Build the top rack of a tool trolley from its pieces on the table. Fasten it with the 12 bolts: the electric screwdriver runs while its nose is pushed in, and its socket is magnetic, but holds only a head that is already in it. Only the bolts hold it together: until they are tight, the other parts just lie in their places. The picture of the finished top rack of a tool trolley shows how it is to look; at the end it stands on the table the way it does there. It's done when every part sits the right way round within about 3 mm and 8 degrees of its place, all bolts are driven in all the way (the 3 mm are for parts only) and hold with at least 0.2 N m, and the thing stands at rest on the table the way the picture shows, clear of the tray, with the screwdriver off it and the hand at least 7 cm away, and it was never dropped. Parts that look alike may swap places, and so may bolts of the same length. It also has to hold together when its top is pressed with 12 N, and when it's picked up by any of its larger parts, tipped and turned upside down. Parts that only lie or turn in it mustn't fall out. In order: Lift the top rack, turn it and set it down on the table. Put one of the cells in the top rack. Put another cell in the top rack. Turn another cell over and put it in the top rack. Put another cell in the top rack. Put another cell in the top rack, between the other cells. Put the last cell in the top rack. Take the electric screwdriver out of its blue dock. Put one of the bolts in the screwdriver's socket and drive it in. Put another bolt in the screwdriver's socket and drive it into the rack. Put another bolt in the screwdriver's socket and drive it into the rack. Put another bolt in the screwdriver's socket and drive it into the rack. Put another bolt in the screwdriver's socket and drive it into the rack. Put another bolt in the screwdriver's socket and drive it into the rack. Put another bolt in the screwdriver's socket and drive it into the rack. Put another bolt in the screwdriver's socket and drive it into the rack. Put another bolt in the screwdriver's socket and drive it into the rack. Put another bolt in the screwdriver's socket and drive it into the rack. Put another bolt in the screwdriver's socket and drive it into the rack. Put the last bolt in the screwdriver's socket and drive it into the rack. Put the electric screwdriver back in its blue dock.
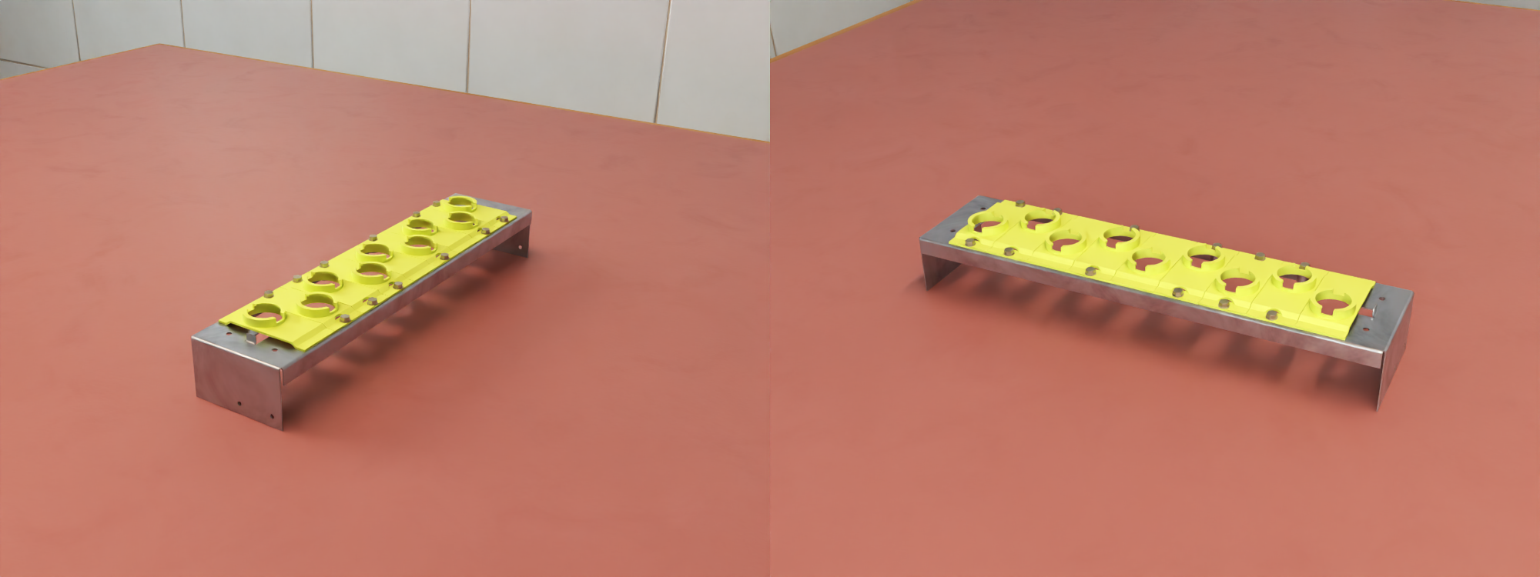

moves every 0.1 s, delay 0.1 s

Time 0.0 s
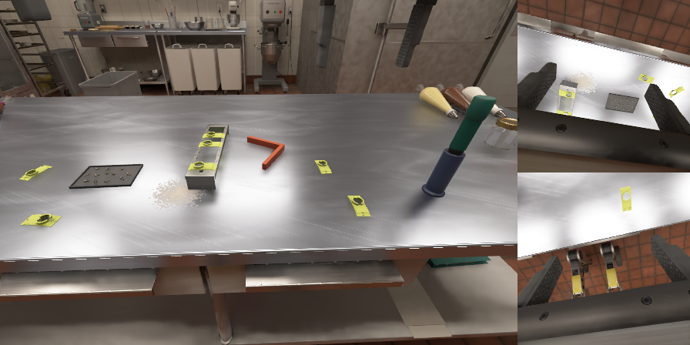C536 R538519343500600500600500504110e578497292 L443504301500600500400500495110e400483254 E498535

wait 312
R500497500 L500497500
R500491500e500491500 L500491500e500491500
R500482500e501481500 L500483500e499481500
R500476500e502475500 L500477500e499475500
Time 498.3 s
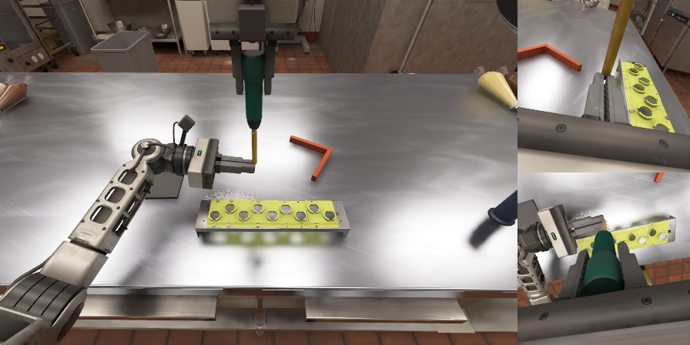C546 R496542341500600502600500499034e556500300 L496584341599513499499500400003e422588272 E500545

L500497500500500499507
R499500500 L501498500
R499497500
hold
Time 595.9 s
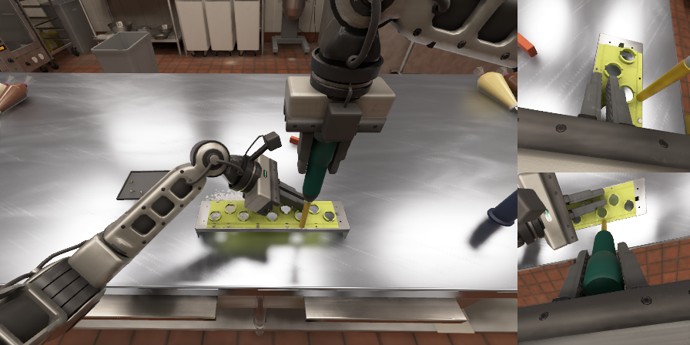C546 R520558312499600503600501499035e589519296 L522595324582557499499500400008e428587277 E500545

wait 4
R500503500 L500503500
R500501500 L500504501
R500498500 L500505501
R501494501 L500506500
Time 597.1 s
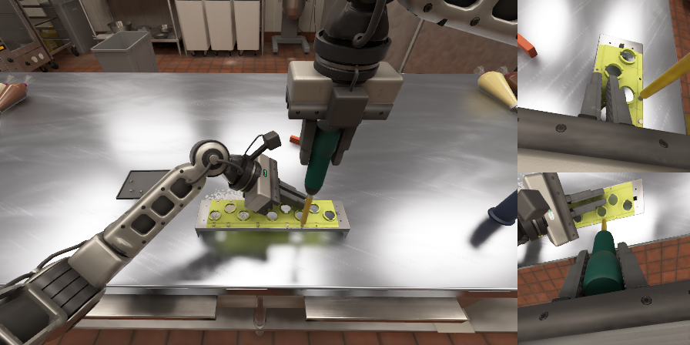C546 R521552314499600502600501499035e590513295 L522595324582557499499500400007e428586277 E500545

R516475528e502480493 L491491501498498502506
R519472534e500479493 L482486503496495504500
R520471537e496479494 L471488505493491507503
R519474536e493479495 L461495508489487510500
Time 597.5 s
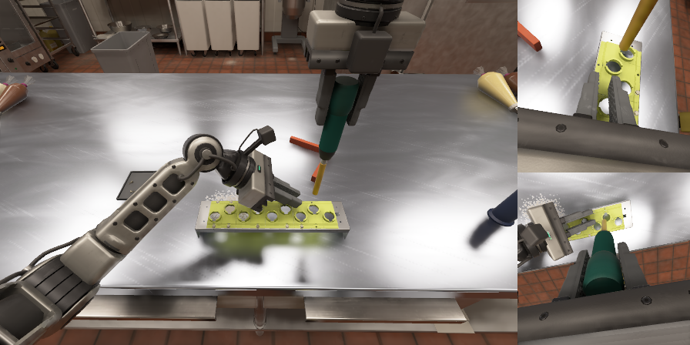C546 R527543324499600502600501499035e590507292 L517592325580560500503496400013e425585278 E500545

R518476531e492480496 L453501509485483513500
R514482523 L448504509483481515500
R510488516 L446506509482480515500
R505493509 L446507509483480515500
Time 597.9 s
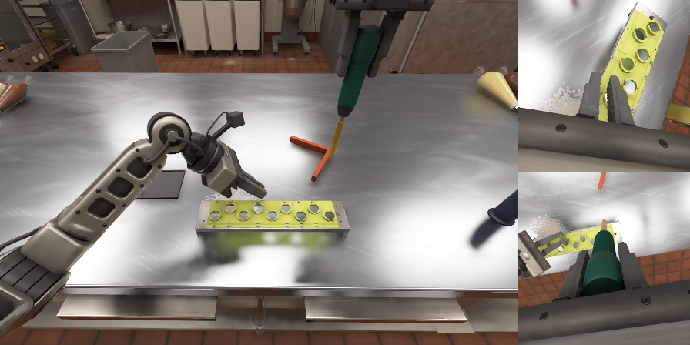C546 R535533338499600502600501499035e587499291 L497591329567574504529479407010e415580279 E500545

L447507509484479515500
R500499500 L447506509486478515500e485488500
L446507510488477515500
L445507510490475516500
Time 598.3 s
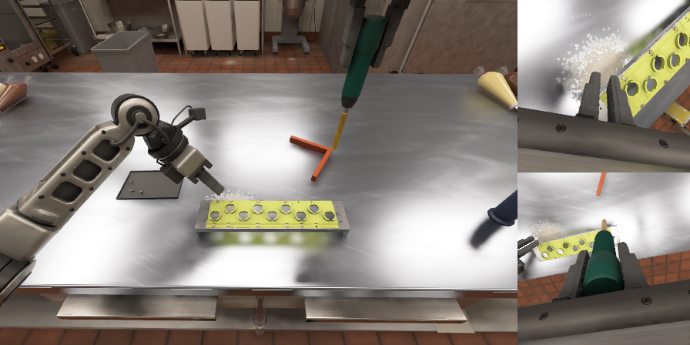C546 R537531340499600502600501499035e586499291 L473594333547588503563469429010e406574279 E500545

L445505510492474516500
L446505510493475515500e481481499
L445506510494475515500
L449506508494476515500e484480500
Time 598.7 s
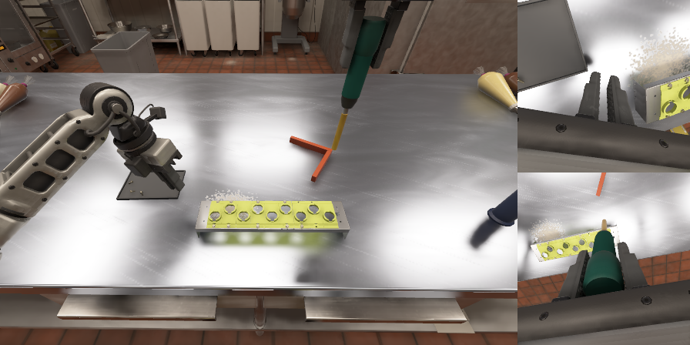C546 R537531340499600502600501499035e586499291 L449597338524597504591480463010e399568278 E500545

L456508507495479513500
L465510506496484510500
L477512503497489507500
L488510501499494504500
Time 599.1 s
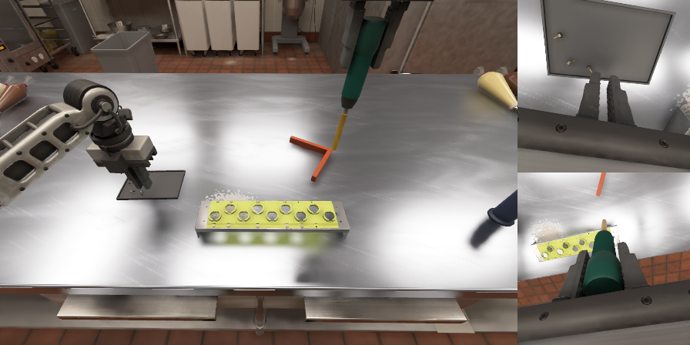C546 R537531340499600502600501499035e586499291 L428601341502600500600498497010e394562279 E500545

L496508501
L499505500
hold
hold
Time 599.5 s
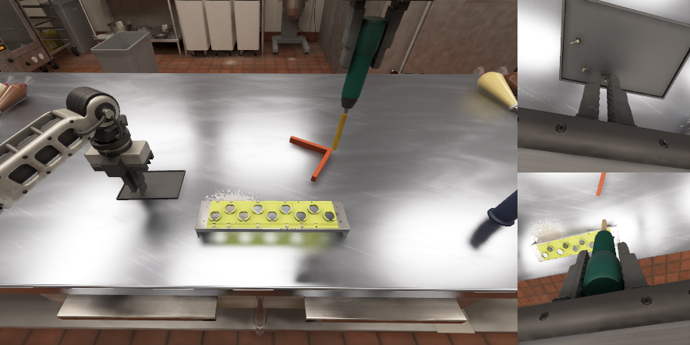C546 R537531340499600502600501499035e586499291 L426604342500600500600500501010e394562278 E500545

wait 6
L500501500
hold
L501502500
L501503501
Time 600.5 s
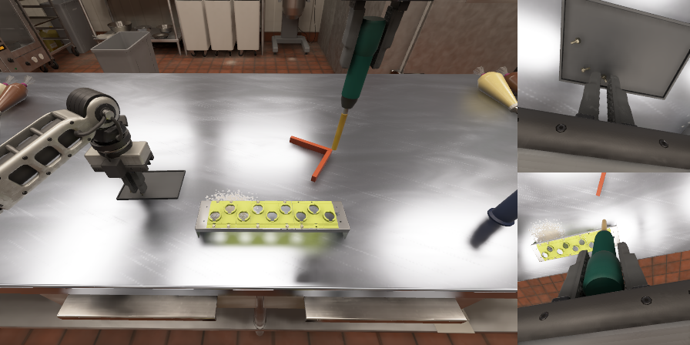C546 R537531340499600502600501499035e586499291 L426605342500600500600500500010e394563278 E500545

L500505501
L500506500
L500505500
L500504500
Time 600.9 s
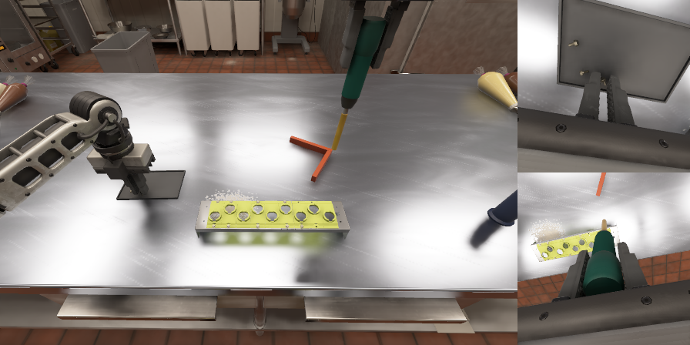C546 R537531340499600502600501499035e586499291 L426607342500600500600500500010e394563278 E500545

L500503500
L500502500
hold
hold
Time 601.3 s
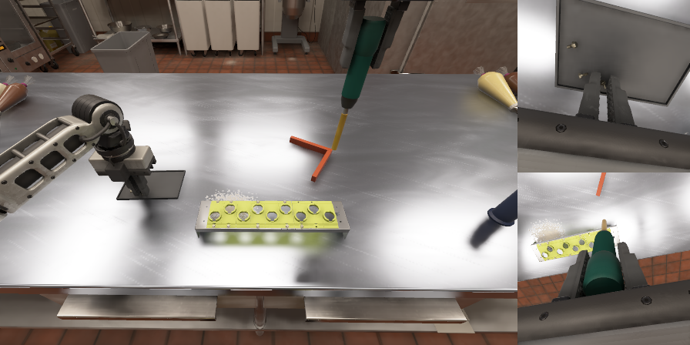C546 R537531340499600502600501499035e586499291 L426608342500600500600500500010e394563278 E500545

hold
hold
L500500500500500500497
hold
L500501500500500500497
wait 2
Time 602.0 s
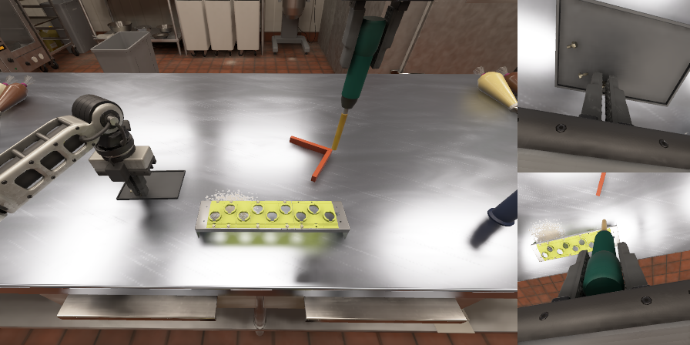C546 R537531340499600502600501499035e586499291 L426608342500600500600500500006e394563278 E500545

L500499500
L500496500
L500494503
L501494508
L502498509
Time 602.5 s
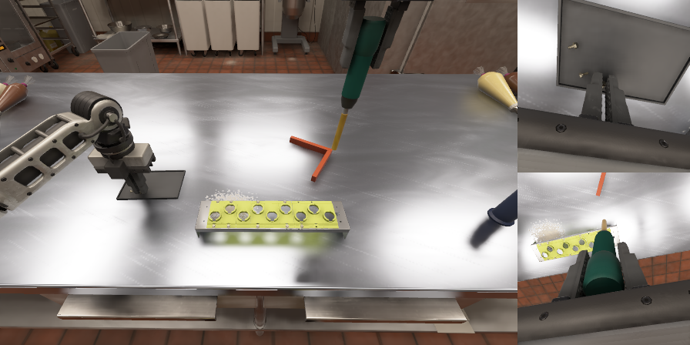C546 R537531340499600502600501499035e586499291 L426606344500600500600500500006e395563279 E500545

L501502507
L500504504
L500504501
L500503500
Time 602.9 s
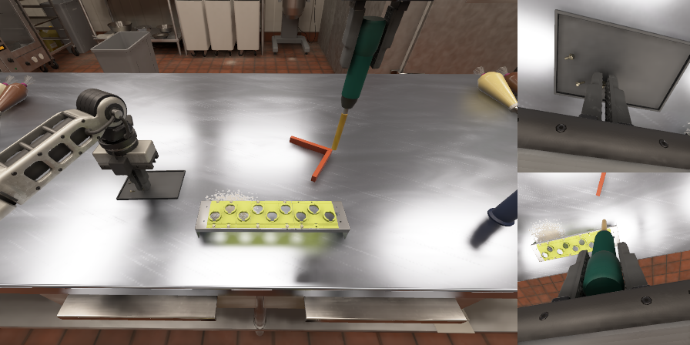C546 R537531340499600502600501499035e586499291 L427607345500600500600500500006e397563281 E500545

hold
hold
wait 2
L500500500500500500506
hold
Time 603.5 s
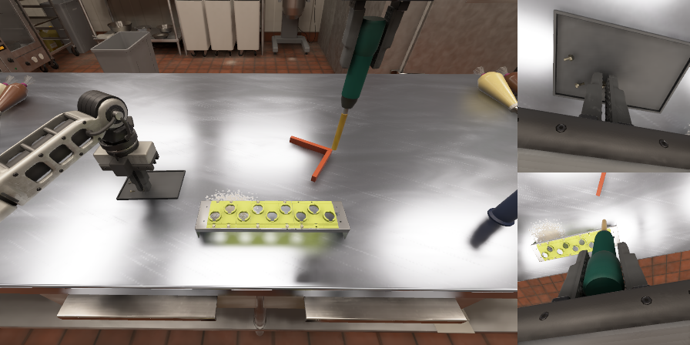C546 R537531340499600502600501499035e586499291 L427608346500600500600500500007e397563281 E500545

hold
L500498499500499500500
L500496499
L500495499500496500500
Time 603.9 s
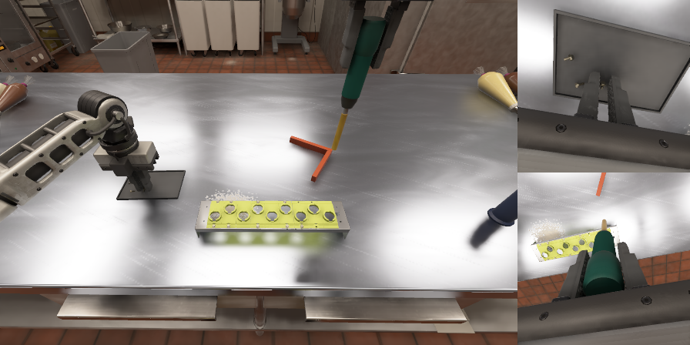C546 R537531340499600502600501499035e586499291 L427607345500600500600500501012e397563281 E500545

L500494498500493500497
L501495497500489500506
L502497496500486500500
L502498495500486500500
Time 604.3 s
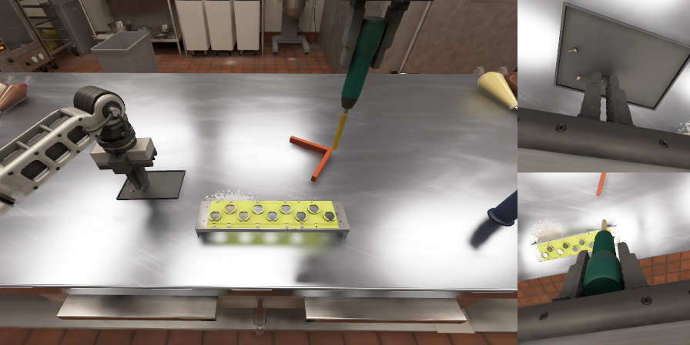C546 R537531340499600502600501499035e586499291 L427605344500600500599500514008e396563280 E500545

L501499496500487500500
L500500497500490500500
L501500498500494500500
L501500499500497500500
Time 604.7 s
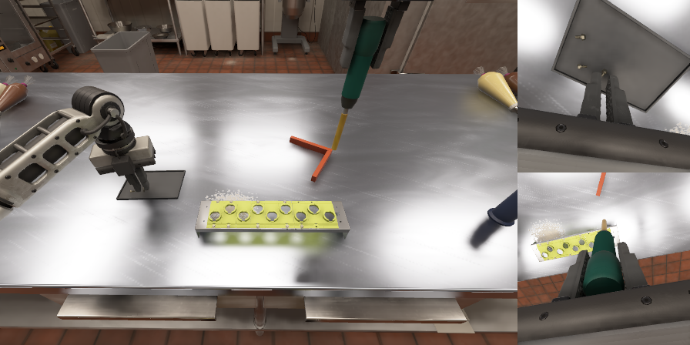C546 R537531340499600502600501499035e586499291 L427605343500600500595500531008e396564279 E500545

hold
hold
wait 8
L499500499500501500500
L499500499500503500500
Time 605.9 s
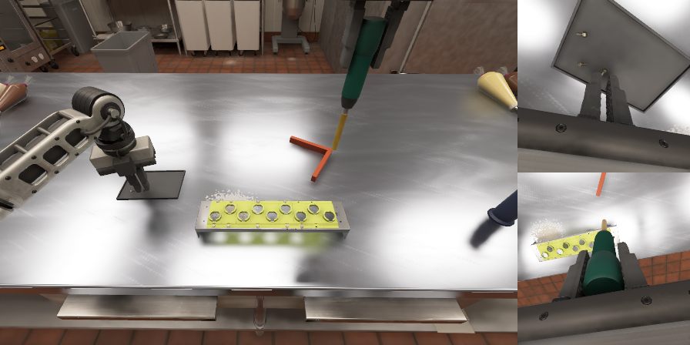C546 R537531340499600502600501499035e586499291 L428605343500600500594500533008e396564279 E500545

L499500499500507500500
L499500499500510500500
L499500499500511500500
L499500498500512500500
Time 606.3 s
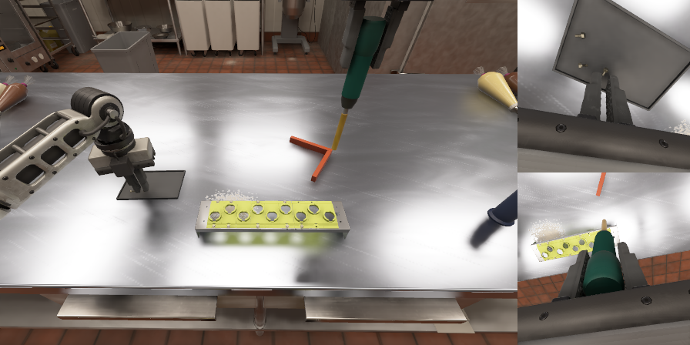C546 R537531340499600502600501499035e586499291 L427605342500600500597500524008e395563279 E500545

L499500499500510500500
L499500499500507500500
hold
L499500500500501500500
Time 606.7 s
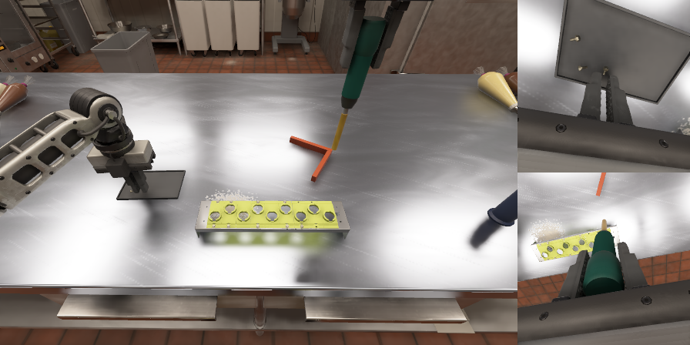C546 R537531340499600502600501499035e586499291 L427605342500600500600500508008e394563278 E500545

hold
L500500500
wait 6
L500501500
L500502500
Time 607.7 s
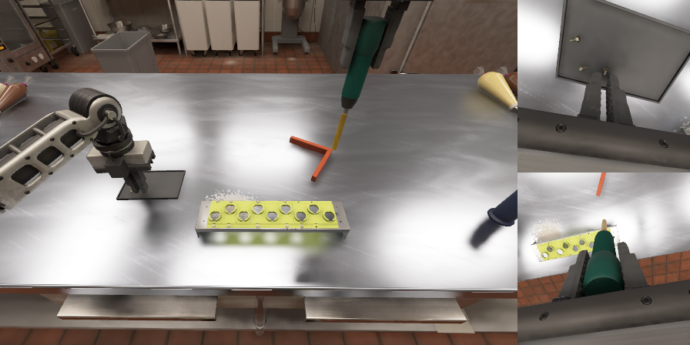C546 R537531340499600502600501499035e586499291 L427605342500600500600500508008e394563278 E500545

L500504500
L500505500
L500505500
L500504500
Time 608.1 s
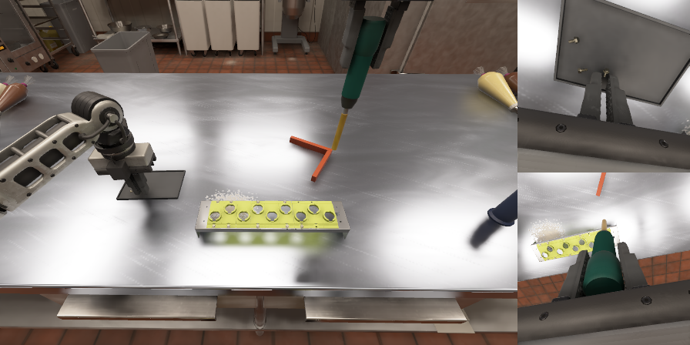C546 R537531340499600502600501499035e586499291 L427607342500600500600500508008e394563278 E500545

L500503500
L500502500
hold
hold
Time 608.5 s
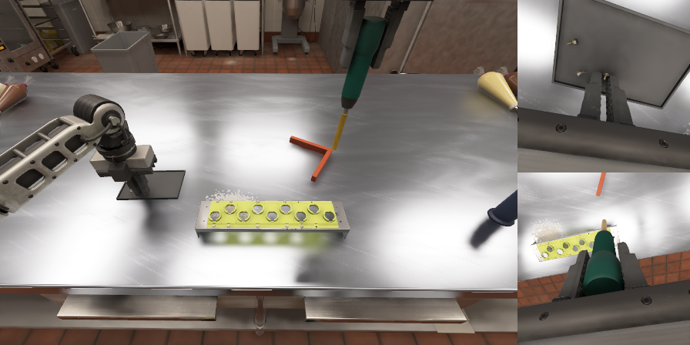C546 R537531340499600502600501499035e586499291 L427608342500600500600500508008e395563278 E500545

hold
hold
hold
L500501500
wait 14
L500501500500500500497
hold
hold
hold
L500501500500500500497
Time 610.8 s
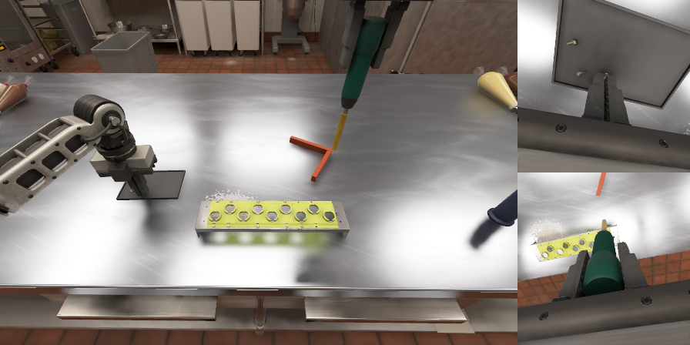C546 R537531340499600502600501499035e586499291 L427608342500600500600500508002e395563278 E500545

hold
L500499500
L500495500500500500507
L504489500501502498500
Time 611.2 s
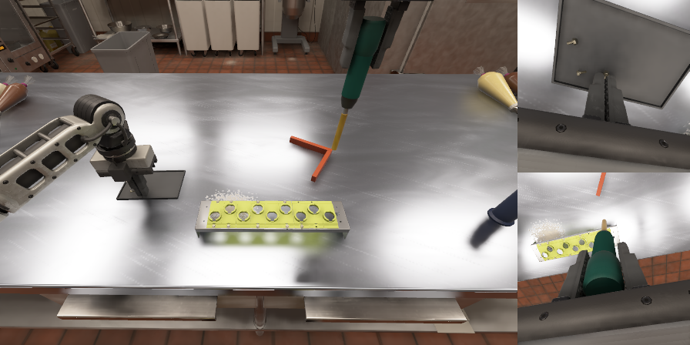C546 R537531340499600502600501499035e586499291 L427608342500600500600500508002e395563278 E500545

L509484500502506495500
L517484501502512490500
L527485501504518484500
L536487500506523480500
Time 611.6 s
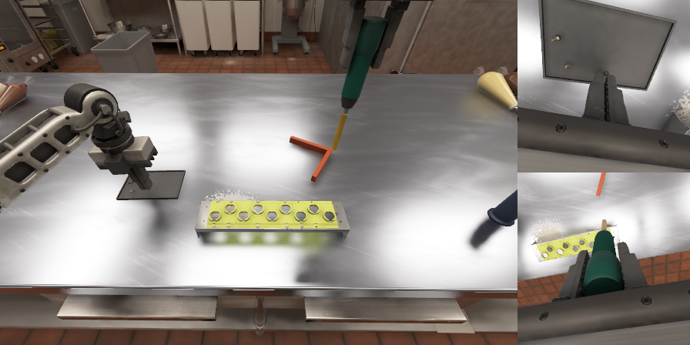C546 R537531340499600502600501499035e586499291 L435600342515599503598485490002e394562278 E500545

L542489500508526476500
R500497500 L546491500510528474500
R500493500e498493498 L545491499513527475500
R498489500e495488496 L545490499516525475500e512519495
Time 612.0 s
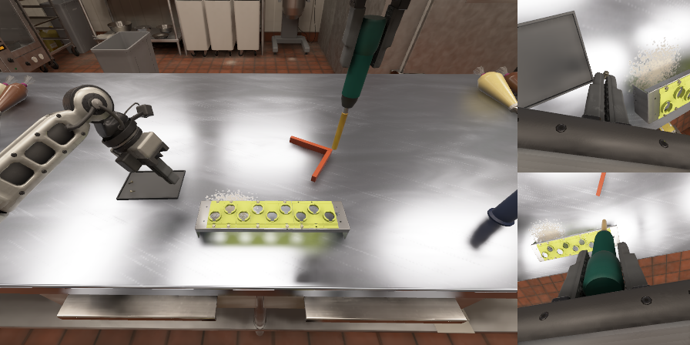C546 R537531340499600502600501499035e586499291 L452596342547588503578459453002e395565277 E500545

R496486499 L545489500519524474500
R491487500 L544490500521522474500
R485491500 L544489500523520475500
R478497500e483494504 L543488499525517475500
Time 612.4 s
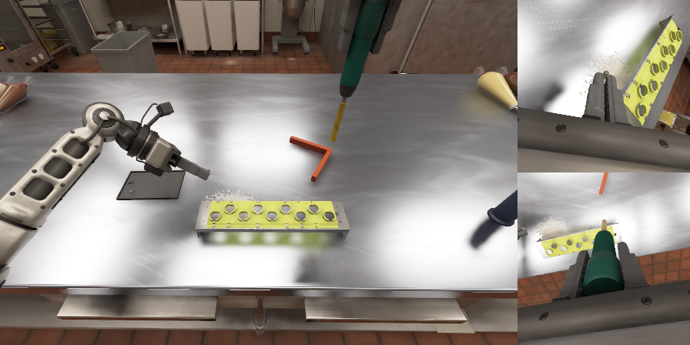C546 R534526340499600502600501499035e583495291 L471592341578562502538456419002e401574275 E500545

R473504501 L543488499527514474500
R470509500 L540489499526512476500
R469511500 L534490500524509479500
R469511500 L526491499519507483500
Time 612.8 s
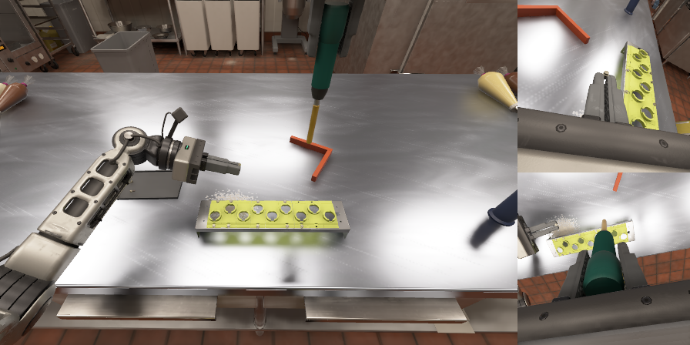C546 R522528341500600502600501499035e575494293 L490586341596528502506483402002e413584273 E500545

R469511499 L518494499513505488500
R469511500 L510497499507503494500
R469510500 L503499499503501498500
R471509500
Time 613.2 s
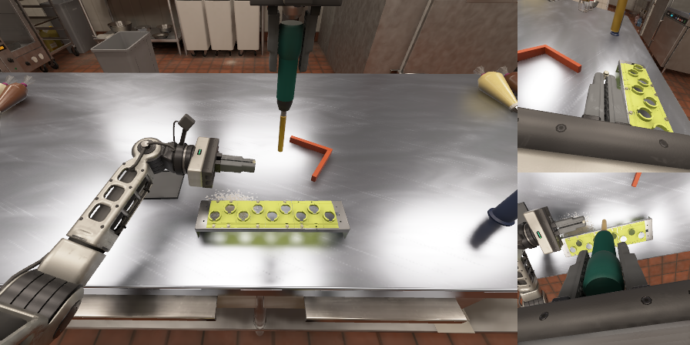C546 R508533341500600502600500499035e565495297 L496584341599512499499500400002e421588273 E500545

R474509500 L500500500
R480507500e483500501
R487504500
R493501500
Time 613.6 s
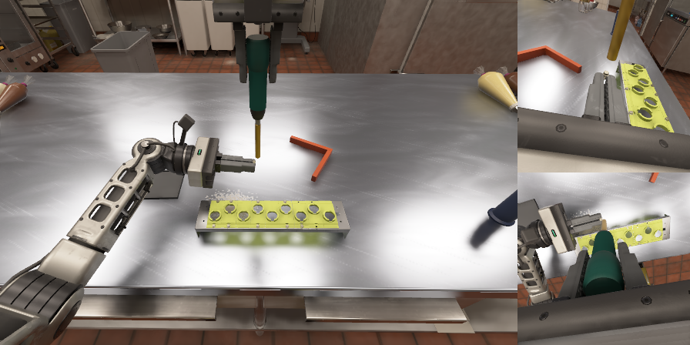C546 R497537341500600502600501499035e555496298 L496584341599512499499500400002e421588273 E500545

hold
hold
hold
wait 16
R500501500
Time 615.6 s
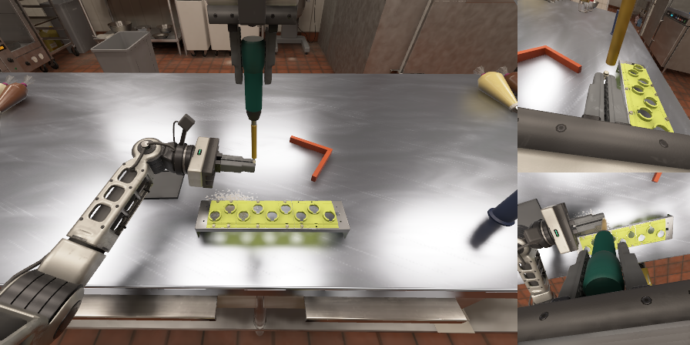C546 R496537341499600502600501499035e555496299 L496584341599512499499500400002e421588273 E500545

R500503501
R500504501
R500503501
R500503500
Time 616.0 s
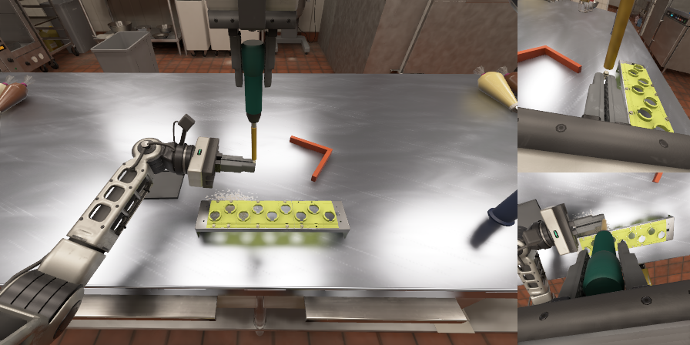C546 R496539341499600502600501499035e555497299 L496584341599512499499500400002e421588273 E500545

R500503500
R500503500
R500504500
R500504500
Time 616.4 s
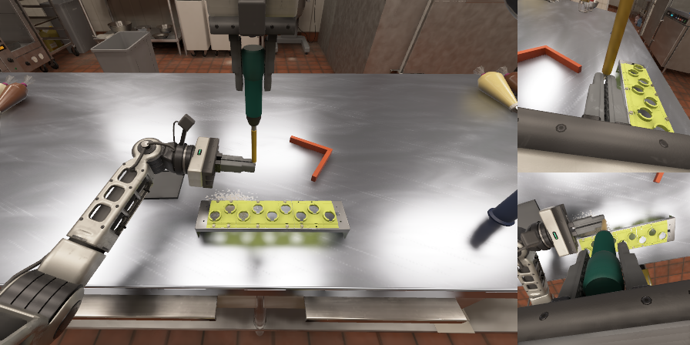C546 R496541341499600502600501499035e555498299 L496584341599513499499500400002e421588273 E500545

R500504500
R500504500
R500505500
hold
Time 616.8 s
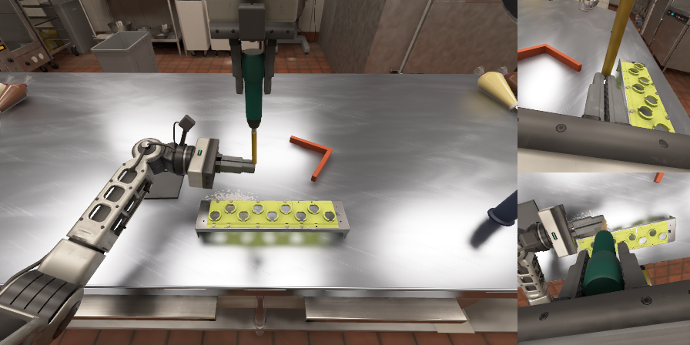C546 R496542341500600502600500499035e555498300 L496585341599513499499500400002e421588273 E500545

hold
hold
L501497500500500499507
R499500500
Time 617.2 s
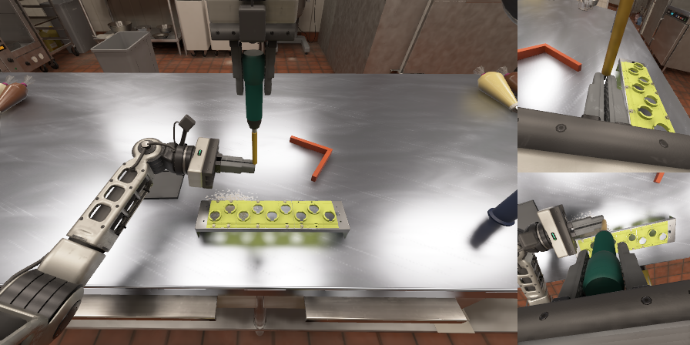C546 R496542341500600502600500499035e555499300 L496585341599513498498500400003e421588273 E500545

R499497500
R499497499
hold
hold
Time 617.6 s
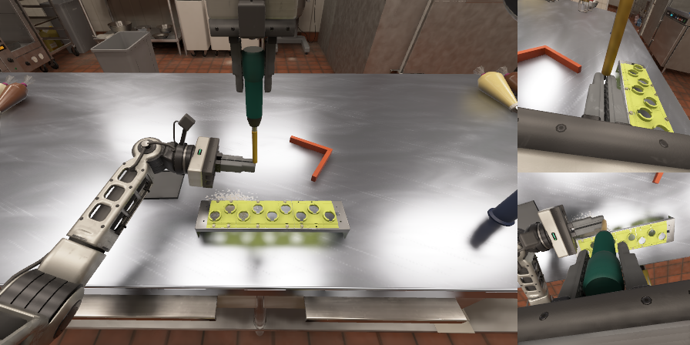C546 R496541341500600503600500499035e555498299 L497584341599512499499500400002e421588273 E500545

L500500500
Re501520508
hold
hold
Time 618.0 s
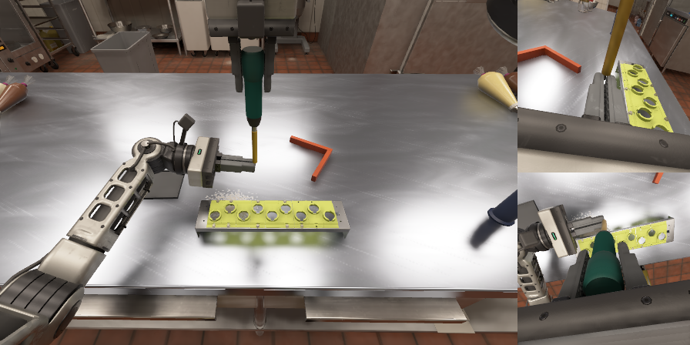C546 R496541341500600503600500499035e555501301 L496584341599513499499500400002e421588273 E500545

hold
hold
hold
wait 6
L500500500500500500515
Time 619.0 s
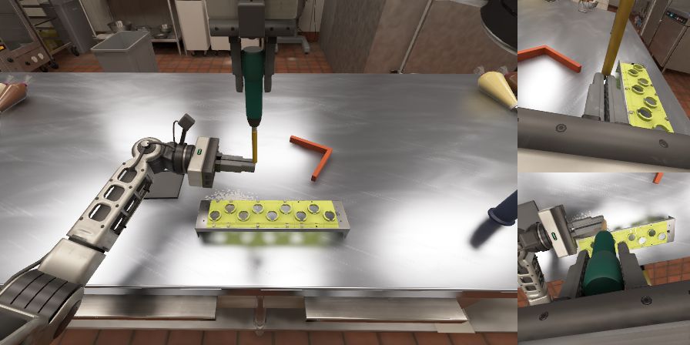C546 R496541341500600503600500499035e555503301 L496584341599512499499500400002e421588273 E500545

R500500500 L500500500500500500507
L500500500500500500497
R500497500 L499500500500500500497
R500496499 L497501499500500500497
